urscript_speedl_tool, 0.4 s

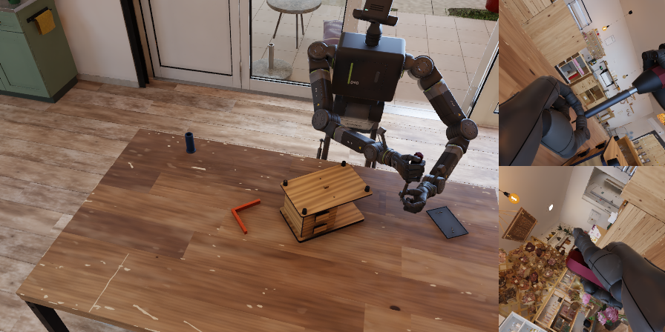R 609 939 997, 91 -27 -32, -36 -10 -93, 0, tips 67 96 77, 21 34 81, 5 28 67, -11 27 62, -27 37 71. L 550 1127 1014, -98 -18 -8, -8 -1 100, 0, tips 18 -42 106, 19 -54 107, 6 -45 62, -10 -43 56, -22 -42 51. Base. Camera 2065, -1 69 73, 100 1 0

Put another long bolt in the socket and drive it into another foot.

speedl(in_tool([0.000, 0.000, 0.000, 0.00, 0.00, 0.00]), a=5) # right
rq_move(255) # right
set_thumb([0.000, 0.000, 0.000]) # right
set_index([0.000, 0.000, 0.000]) # right
set_middle([0.000, 0.000, 0.000]) # right
set_ring([0.000, 0.000, 0.000]) # right
set_little([0.000, 0.000, 0.000]) # right
speedl(in_tool([0.000, 0.001, -0.001, 0.00, 0.00, 0.00]), a=5) # left
rq_move(255) # left
set_thumb([-0.001, 0.006, 0.003]) # left
set_index([-0.001, -0.005, 0.004]) # left
set_middle([0.000, 0.000, 0.000]) # left
set_ring([0.000, 0.000, 0.000]) # left
set_little([0.000, 0.000, 0.000]) # left
set_base([0.000, 0.000, 0.000])
